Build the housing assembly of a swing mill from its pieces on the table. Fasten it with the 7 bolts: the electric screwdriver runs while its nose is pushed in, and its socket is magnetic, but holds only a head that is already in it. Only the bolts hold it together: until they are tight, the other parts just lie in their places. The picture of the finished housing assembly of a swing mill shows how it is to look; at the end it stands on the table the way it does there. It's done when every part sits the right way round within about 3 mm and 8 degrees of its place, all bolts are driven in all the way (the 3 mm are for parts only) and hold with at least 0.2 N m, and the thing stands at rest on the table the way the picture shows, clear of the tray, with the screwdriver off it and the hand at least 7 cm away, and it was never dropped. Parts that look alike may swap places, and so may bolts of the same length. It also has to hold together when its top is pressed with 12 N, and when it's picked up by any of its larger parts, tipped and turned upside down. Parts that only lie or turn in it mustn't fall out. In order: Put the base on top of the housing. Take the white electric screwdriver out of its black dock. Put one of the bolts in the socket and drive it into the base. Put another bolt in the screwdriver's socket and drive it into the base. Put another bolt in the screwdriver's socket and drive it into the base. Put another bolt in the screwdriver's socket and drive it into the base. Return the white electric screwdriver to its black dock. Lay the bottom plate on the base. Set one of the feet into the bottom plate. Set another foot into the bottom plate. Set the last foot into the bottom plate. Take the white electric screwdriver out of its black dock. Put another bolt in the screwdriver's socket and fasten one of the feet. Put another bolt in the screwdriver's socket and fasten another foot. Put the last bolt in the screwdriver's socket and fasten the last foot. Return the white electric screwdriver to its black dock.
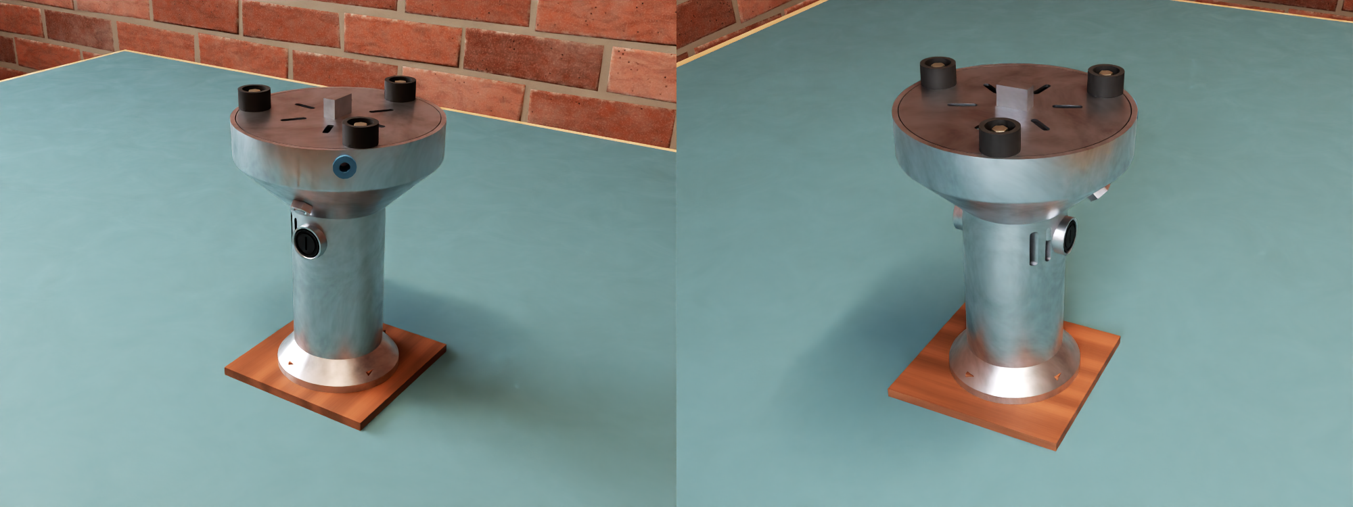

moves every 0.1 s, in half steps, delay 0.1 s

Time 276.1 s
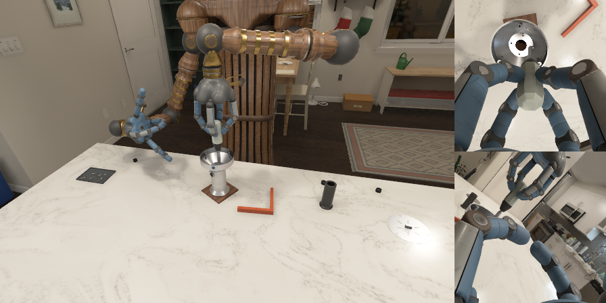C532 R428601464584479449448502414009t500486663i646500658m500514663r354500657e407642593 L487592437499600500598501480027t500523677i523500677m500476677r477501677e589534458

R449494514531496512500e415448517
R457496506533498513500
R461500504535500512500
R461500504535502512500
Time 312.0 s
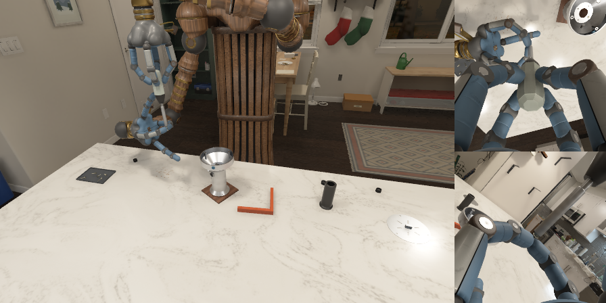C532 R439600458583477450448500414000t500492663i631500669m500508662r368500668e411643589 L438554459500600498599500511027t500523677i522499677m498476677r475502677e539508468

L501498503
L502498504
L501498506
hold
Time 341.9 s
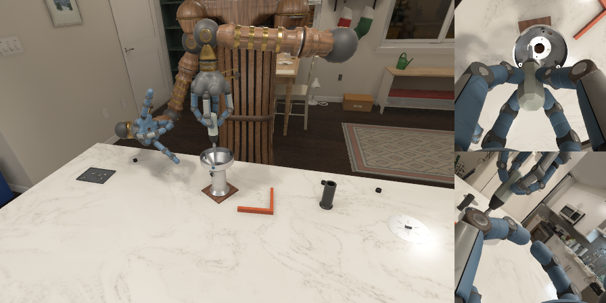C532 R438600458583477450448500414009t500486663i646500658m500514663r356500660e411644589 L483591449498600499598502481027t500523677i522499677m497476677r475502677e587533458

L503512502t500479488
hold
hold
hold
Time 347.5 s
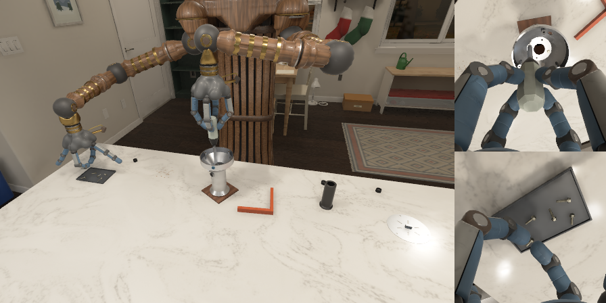C532 R333653481500600500497500400009t500486663i646500658m500514663r356500660e350575584 L483594449498600498598502481027t500523677i522498676m498476677r476502677e587542457

hold
hold
Li471500482m500531481
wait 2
Li471500482
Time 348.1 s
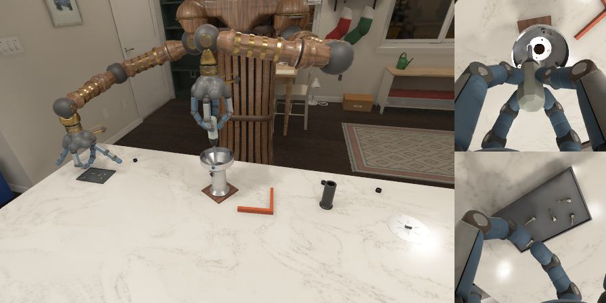C532 R333654481500600500497500400009t500486663i646500658m500514663r356500660e350575584 L483594449498600498598502481027t500523677i522498676m497476677r476503677e587542457

Lt501479488
Lt501479488
Lt501479488
Lt501479488
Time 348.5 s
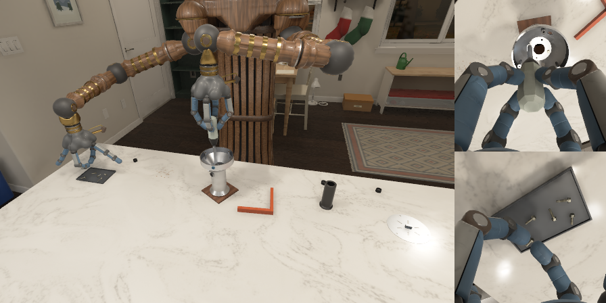C532 R333654481500600500497500400009t500486663i646500658m500514663r356500660e350575584 L483594449498600498598502481027t500523677i522498676m496476677r475503677e587542457

Lt501479488
Lt501479488r531499481
Lt501479488
Lt501479488
Lt501479488
Lt501479488
Lt501479488
Lt501479488
Lt501479488
Lt501479488
Lt501479488
Lt501479488
Lt501479488
Lt501479488
Lt501479488
Lt501479488
Lt501479488
Lt501479488
Lt501479488
Lt501479488
Lt501479488
Lt501479488
Lt501479488
Lt501479488
Lt501479488
Lt501479488
Lt501479488
Lt501479488
Lt501479488
Lt501479488
Lt501479488
Lt501479488
Lt501479488
Lt501479488
Lt501479488
Lt501479488
Lt501479488
Lt501479488
Lt501479488
Lt501479488
Lt501479488
Lt501479488
Lt501479488
Lt501479488
Lt501479488
Lt501479488
Lt501479488m502531481
Lt501479488
Lt501479488i472501482
Lt501479488
Lt501479488
L502514504t501479488
Lt501479488
L503514502t501479488
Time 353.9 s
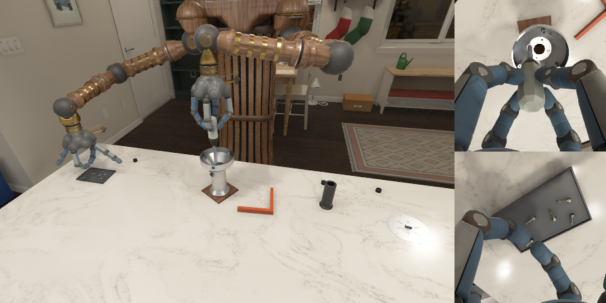C532 R333654481500600500497500400009t500486663i646500658m500514663r356500660e350575584 L483594449498600498598502481027t500523677i522498676m496476677r475503677e587542457

Lt501479488
Lt501479488
Lt501479488
Lt501479488
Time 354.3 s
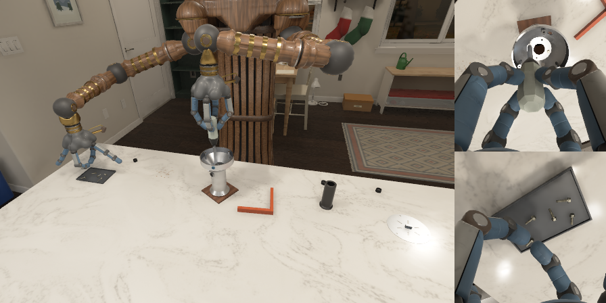C532 R333654481500600500497500400009t500486663i646500658m500514663r356500660e350575584 L483594449498600498598502481027t500523677i522498676m496476677r475503677e587542457

Lt501479488
Lt501479488
Lt501479488
Lt501479488
Lt501479488
Lt501479488
Lt501479488
Lt501479488
Lt501479488
Lt501479488
Lt501479488
R502510501 Lt501479488
R502524501500502500500 Lt501479488
R502538501 Lt501479488
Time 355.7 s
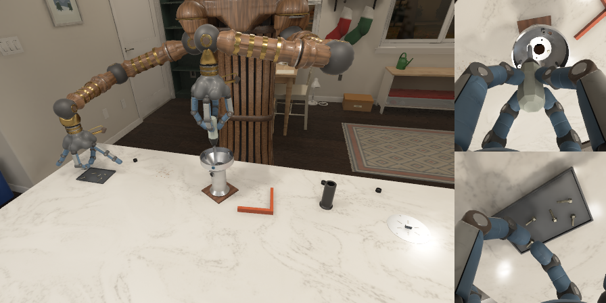C532 R333655481500600500497500400009t500486663i646500658m500514663r356500660e350575584 L483594449498600498598502481027t500523677i522498676m496476677r475503677e587542457

R502546501500502500500 Lt501479488
R502542504 Lt501479488
R502530504 Lt501479488
R501520503e503506495 Lt501479488
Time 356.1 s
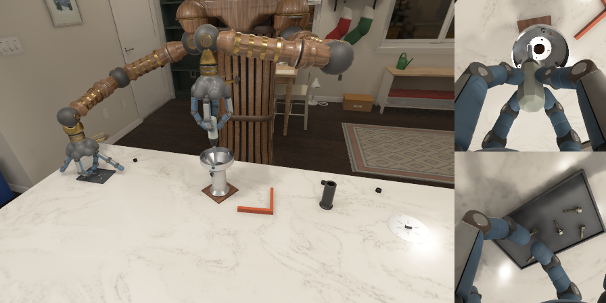C532 R333664481501600500496501400009t500486663i646500658m500514663r356500660e352580583 L483594449498600498598502481027t500523677i522498676m496476677r475503677e587542457

R502512501 Lt501479488
R502504501 Lt501479488
R502502501 Lt502479488
R502500501t500501500m500499500r498500498 Lt502479488
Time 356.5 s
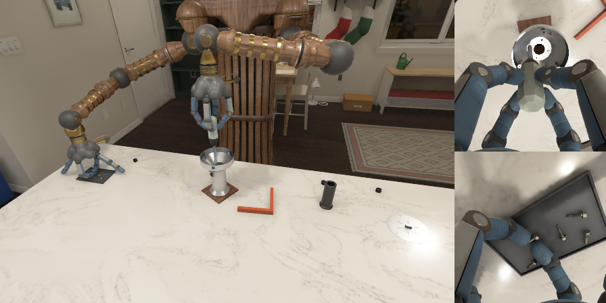C532 R333667481500600500496500400008t500486663i646500658m500514663r356500660e352581583 L483594449498600498598502481027t500523677i522498676m496476677r475503677e587542457

Rt500505500m500496500 Lt502479488
Lt502479488r531498482
Rt500504501m500496501 Lt502479488
Rt500504501m500496501 Lt502479488
Rt500499500m500500499 Lt502479488i472502482r531498481
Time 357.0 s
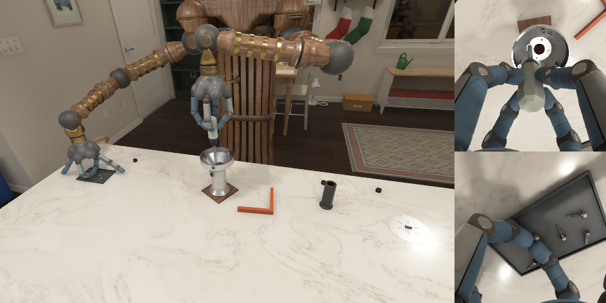C532 R333667481500600500496500400000t500492663i646500658m500510663r357500660e352581583 L483594449498600498598502481027t500523677i522498676m496476677r475503677e587542457

Rt500502497i498500501m500496496r499500499 Lt502479488
Ri496500504r501500501 Lt502479488
Rt500503498i493500506r503500502 Lt502479488
Ri492500506r503500502 Lt502479488
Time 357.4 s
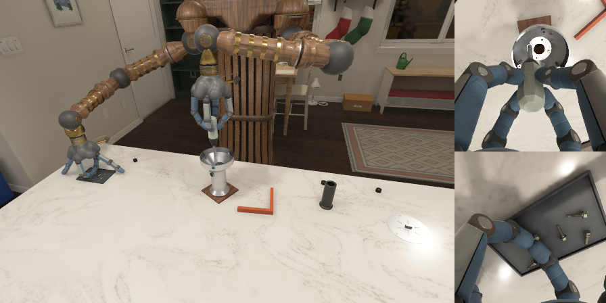C532 R333667481500600500496500400000t500492662i643500660m500509661r359500662e352581583 L483594449498600498598502481027t500523677i522498676m496476677r475503677e587542457

Ri493500505m500495497r503500502 Lt502479488
Rt500503498i493500505r508500506 Lt502479488
Ri492500505r508500506 Lt502479488
R502498501t500502499i492500505m500496498r508500505 Lt502479488
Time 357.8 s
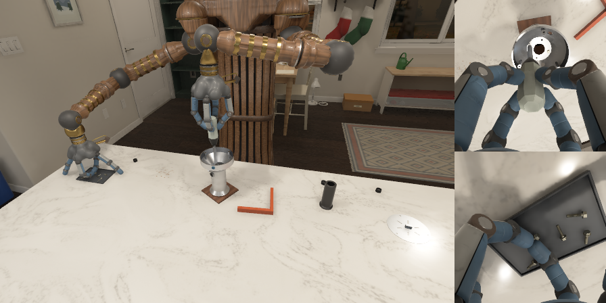C532 R333667481500600500496500400000t500492662i635500666m500509662r364500666e352581583 L483594449498600498598502481027t500523677i522498676m496476677r475503677e587542457

R502496501i492500505m500497498r508500505 Lt502479488
R501496503i492500505r507500505 Lt502479488
R501496503r508500505 Lt502479488
R502494501t500501499i496500502r505500503 Lt502479488
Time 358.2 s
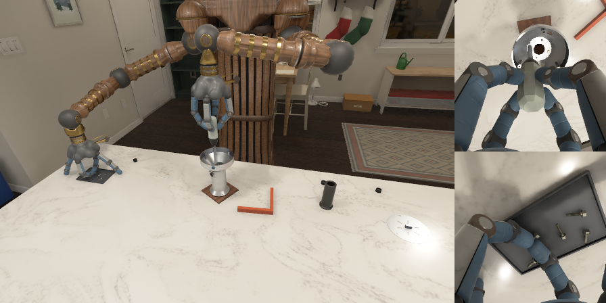C532 R333666482500600500496500400000t500492662i629500670m500509662r369500669e352581583 L483594449498600498598502481027t500523677i522498676m496476677r475503677e587542457

R502494501i499500501m500498499r501500500 Lt502479488
R502496501i501500499r500499500 Lt502479488
Ri502500499r499500499 Lt502479488
Ri502500499r499500499 Lt502479488
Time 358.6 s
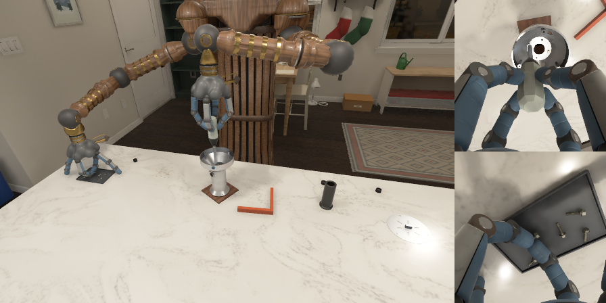C532 R333666482500600500496500400000t500492662i627500671m500509662r372500671e352581583 L483594449498600498598502481027t500523677i522498676m496476677r475503677e587542457

Ri503500499r498500499 Lt502479488i472501482
Ri502500499 Lt502479488
Lt502479488
Ri501500499r499500499 Lt502479488
Ri501500499 Lt502479488
Lt502479488
Lt502479488
Lt502479488
Lt502479488
Lt502479488
Lt502479488
Lt502479488
Lt502479488
Lt502479488
Lt502479488
Lt502479488
Lt502479488
Lt502479488
Lt502479488
Lt502479488
Lt502479488
Lt502479488
Lt502479488
Lt502479488
Lt502479488
Lt502479488
Lt502479488
Lt502479488
Lt502479488
Lt502479488r531499481
Lt502479488
Lt502479488
Lt502479488
Lt502479488
Lt502479487
Lt502479487
Lt502479488
Lt502479488
R502496501 L503510502t502479488m501531481
R502486501 L503476502t502479488
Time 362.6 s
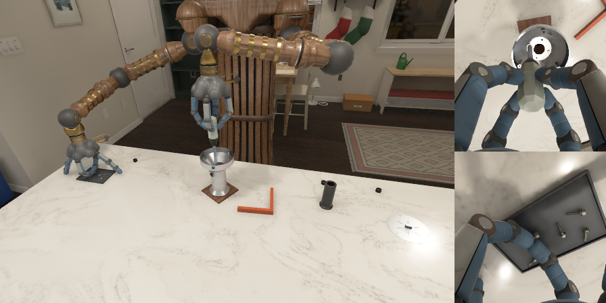C532 R333666482500600500496500400000t500492662i631500669m500508662r369500669e352581583 L483594449498600498598502481027t500523677i522498676m496476677r475503677e587542457

R503470499 L502434501t502479488e488460499
R506450499499502502500 L491414506t502478487r531498481e482422502
R514432500 L478414511t502478487e471414504
R533424498499506497500 L468428514t502478487
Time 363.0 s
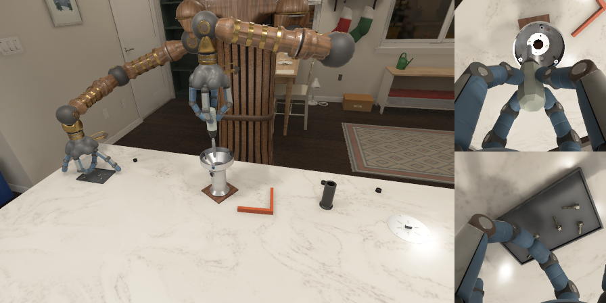C532 R333660481500600500495500400000t500492662i631500669m500508662r369500669e351578584 L482583449498600498598502481027t500523677i521498676m496476677r475503678e586533457

R547418491497508493500 L463438511t502478487e455442505
R560422490495508487500 L463450508t502478487e456432511
R562420494490510479500e496492512 L462450505t502478487
R561426496485510473500 L462450510t502478487
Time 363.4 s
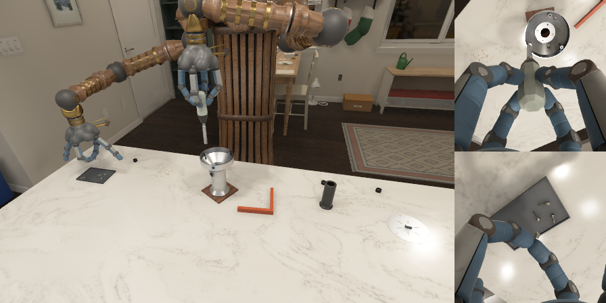C532 R342643480504600497490498401000t500492662i631500669m500508662r369500669e349573586 L474570451498600498598501481027t500523677i521498676m496476677r475503678e577518459

R557432498483508469500 L462452513t502478487
R558440497482508466500 L462454513t502478487
R559442492483508464500e510528514 L462452510t502478487e449472511
R559448492485508465500 L460454509t502478487
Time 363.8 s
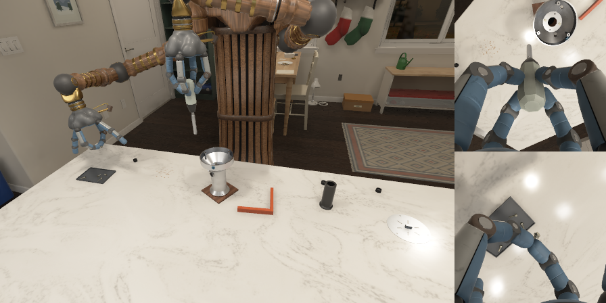C532 R355628478524596485482489402000t500492662i631500669m500508662r369500669e350576592 L465560453498600498598502481027t500523677i521498676m496476677r475503678e568512461

R561454496485508465500 L461456507t502478487
R561460493483508464500 L464454509t502478487
R556460490483506464500e519546508 L465452512t502478487
R555464491486506464500 L462452513t502478487
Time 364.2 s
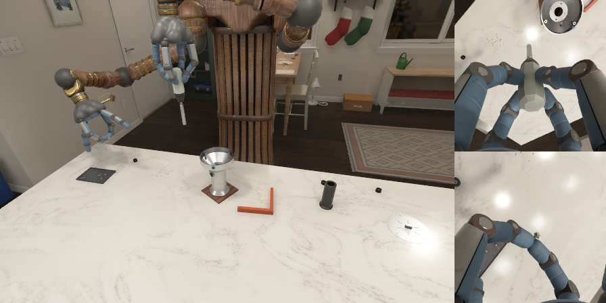C532 R369618476546585472472484405000t500492662i631500669m500508662r369500669e353584596 L456550454498600499598501481027t500523677i521498676m496476677r475503678e558507463

R553466493486506464500 L462454510t502478487e445474523
R555470494485506463500 L462456510t502478487
R554472496486506464500 L466456511t502478487
R556474497486506464500e535556505 L474464509t502478487
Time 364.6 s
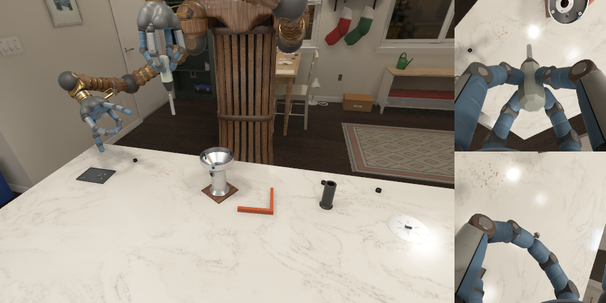C532 R380610474564567461463482409000t500492662i631500669m500508662r369500669e358595598 L446541456498600499598502481027t500523677i521498676m496476677r475503678e547502468

R558474497486504464500 L484476506t502478487
R558478497486504464500 L495486504t502478487
R555484494488504465500 Lt502478487
R556486493488502465500 Lt502478487
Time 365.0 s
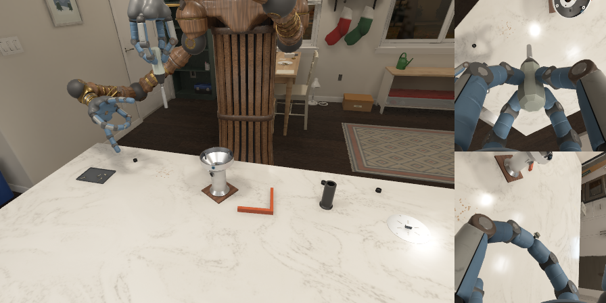C532 R393604473577544453455485412000t500492662i631500669m500508662r369500669e367608600 L442535457498600498598502481027t500523677i521498676m496476677r475503678e541499470

R558488494487502462500e558564494 Lt502478487
R558494494489502463500 Lt502478487
R556496490488502465500 Lt502478487
R557500488488500465500 Lt502478487
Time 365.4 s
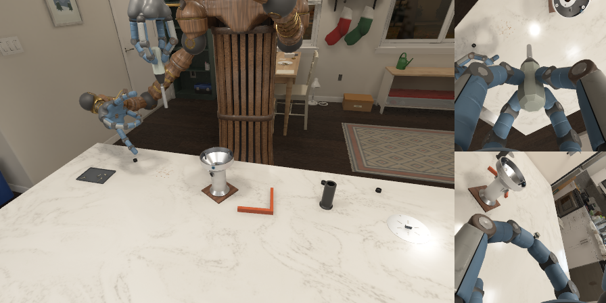C532 R405601471584518449450490414000t500492662i631500669m500508662r369500669e379622599 L442535457498600498598502481027t500523677i521498676m496476677r475503678e542499470

R557504488488500465500 Lt502478487
R558504489488500465500e579558484 Lt502478487
R562502492489498466500 Lt502478487
R566500482493498475500 L502496504t502478487
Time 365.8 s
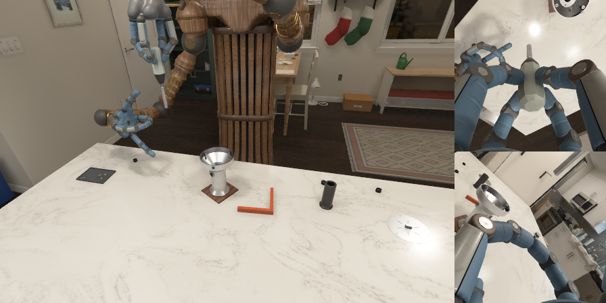C532 R417601468585490448448496415000t500492662i631500669m500508662r369500669e397636596 L442535457498600498598502481027t500523677i521498676m496476677r475503678e541499470

R571500471496500485500t500501500 Lt502478487
R570502466497500493500e529514476 Lt502478487
R563502466 Lt502478487
R546500476 Lt502478487
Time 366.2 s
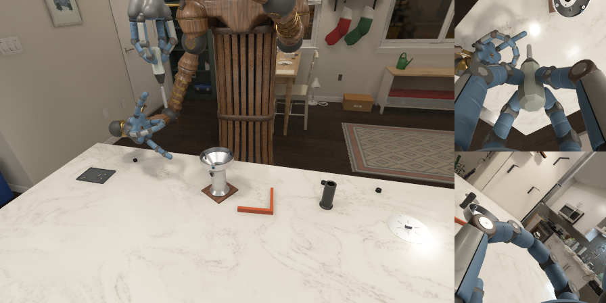C532 R431601462583477450448500414000t500492662i631500669m500508662r369500669e409643592 L442535457498600498598502481027t500523677i521498676m496476677r475503678e541499471

R531498487t500501499 Lt502478487
R517498497 Lt502478487
Lt502478487
R503496502 Lt502478487i472502482
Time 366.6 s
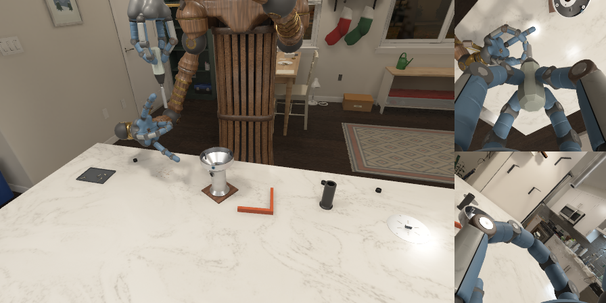C532 R438601458583477450448500414000t500492662i631500669m500508662r369500669e411644589 L442535457498600498598502481027t500523677i521498676m496476677r475503678e541499471

Lt502478487
R502498501 Lt502478487
Lt502478487
Lt502478487
Lt502478487
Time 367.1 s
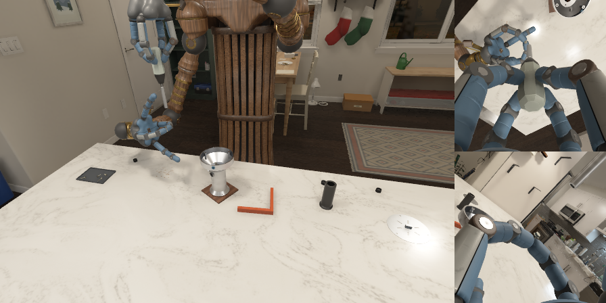C532 R438601458583477450448500414000t500492662i631500669m500508662r369500669e411644589 L442535457498600498598502481027t500523677i521498676m496476677r475503678e541499471

Lt502478487
Lt502478487
Lt502478487
R503498502 Lt502478487
Lt502478487
Lt502478487
Lt502478487
Lt502478487
Lt502478487
Lt502478487
Lt502478487
Lt502478487
Lt502478487
Lt502478487
Lt502478487
Lt502478487
Lt502478487
Lt502478487
Lt502478487
Lt502478487m502530481
Lt502478487
Lt503478487
Lt503478487
Lt503478487
Lt503478487
Lt503478487i472501482m501530481
Lt503478487
Lt503478487
Lt503478487
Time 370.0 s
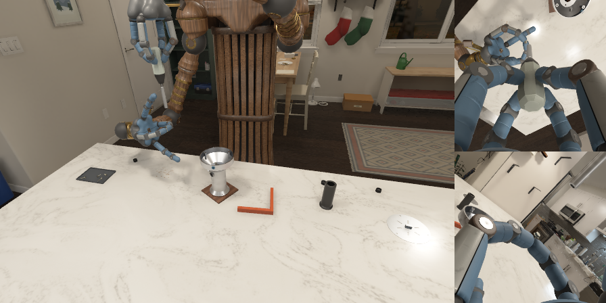C532 R438601458583477450448500414000t500492662i631500669m500508662r369500669e411644589 L442535457498600498598502481027t500523677i522498676m496476677r475503678e541499471

Lt503478487
Lt503478487
Lt503478487
Lt503478487
Lt503478487
Lt503478487
Lt503478487
Lt503478487
Lt503478487
Lt503478487
Lt503478487
Lt503478487
Lt503478487
Lt503478487
L502500504500498500500t503478487
L499506504498494499500t503478487
L494516505497488501500t503478487
L491526506497482501500t503478487
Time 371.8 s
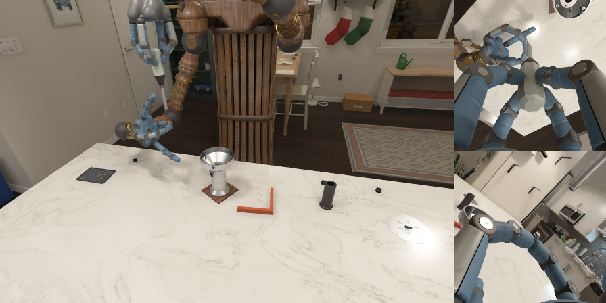C532 R438601458583477450448500414000t500492662i631500669m500508662r369500669e411644589 L441537457498600497599501484027t500523677i522498676m496476677r475503678e541499471

L489532505497478501500t503478487
L488534504497476501500t503478487e487512501
L489534505497480501500t503478487
L494530505499488502500t503478487
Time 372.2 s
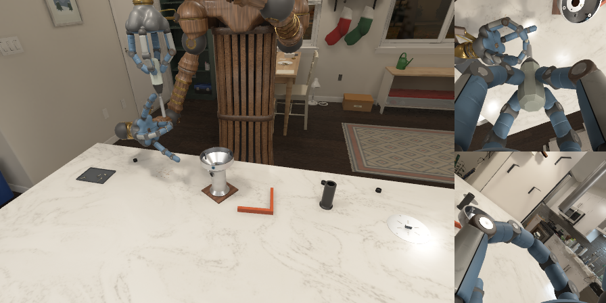C532 R438601458583477450448500414000t500492662i631500669m500508662r369500669e411644589 L438545457499600495600501501027t500523677i521498676m496476677r475503678e539502470

L499526504500494500500t503478487
L503520502t503478487
L505510503t503478487
L505502503t503478487
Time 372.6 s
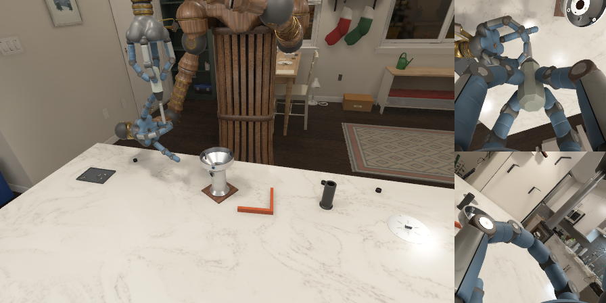C532 R438601458583477450448500414000t500492662i631500669m500508662r369500669e411644589 L437551458500600495600501505027t500523677i521498676m496476677r475503678e539505469

Lt503478487
Lt503478487
Lt503478487
Lt503478487
Lt503478487
Lt503478487
Lt503478487
Lt503478487
Lt503478487
Lt503478487
Lt503478487
Lt503478487
Lt503478487
Lt503478487
Lt503478487
Lt503478487
Lt503478487
Lt503478487i472501483
Lt503478487
